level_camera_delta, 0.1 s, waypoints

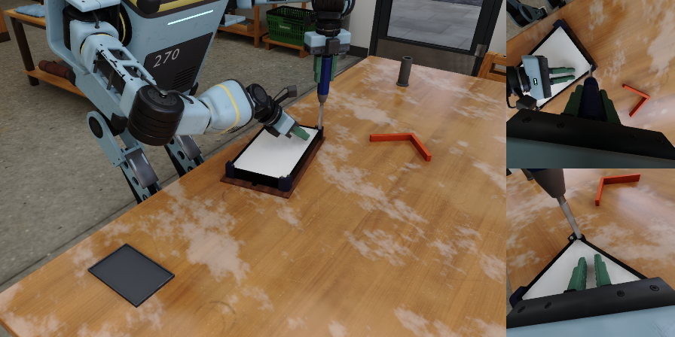R 140 596 1094, 71 63 31, 41 0 -91, 16. L 193 442 1135, 1 100 0, 96 0 28, 30. Base. Camera 645, 0 55 84, 100 0 0

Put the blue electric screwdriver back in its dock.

R500502499500501502500 L500502500500500501470 B500500500
